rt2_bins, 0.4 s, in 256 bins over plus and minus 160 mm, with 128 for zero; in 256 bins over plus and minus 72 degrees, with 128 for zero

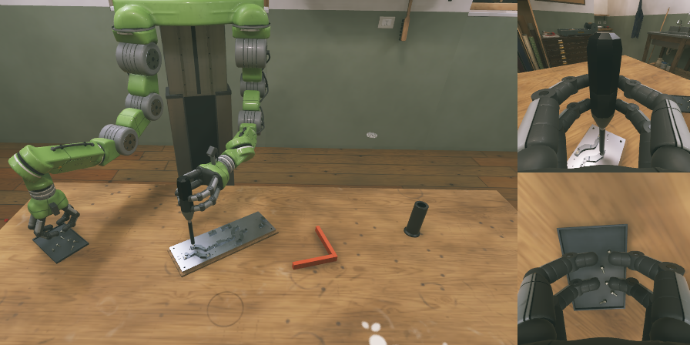R 453 -482 29, -10 -7 -99, -62 79 0, 11, tips 19 -14 131, 18 13 131, -18 13 131, -18 -13 131. L 600 -89 193, 71 -70 -12, -70 -71 -1, 27, tips 18 21 146, 18 -22 146, -18 -22 145, -18 21 146. Base. Camera 1292 -64 717, -81 20 -55, 23 97 1

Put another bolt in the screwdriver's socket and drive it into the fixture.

0 128 126 119 127 129 131 233 128 128 128 128 128 128 128 128 128 128 128 128 128 128 128 128 128 128 230 128 128 128 128 128 128 128 128 128 128 128 128 128 128 128
